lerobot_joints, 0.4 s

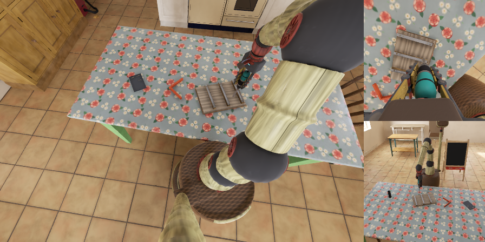R joints 38 1 28 99 0 53 40, 420 -308 981, -2 0 -100, -98 -21 1, 34. Torso joints 155. Base. Camera 32 170 1623, 38 -13 -91, -31 -95 0
{"j1.pos": 38.2, "j2.pos": 1.3, "j3.pos": 27.8, "j4.pos": 99.2, "j5.pos": -0.1, "j6.pos": 53.0, "j7.pos": 39.6, "grip.pos": 26, "t1.pos": 154.5, "forward.pos": 0.0, "left.pos": 0.0, "turn_left.pos": 0.0}

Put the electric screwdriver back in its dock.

{"j1.pos": 46.6, "j2.pos": 4.6, "j3.pos": 25.8, "j4.pos": 94.3, "j5.pos": -0.6, "j6.pos": 56.6, "j7.pos": 35.9, "grip.pos": 0, "t1.pos": 154.6, "forward.pos": -0.1, "left.pos": -0.1, "turn_left.pos": 0.0}
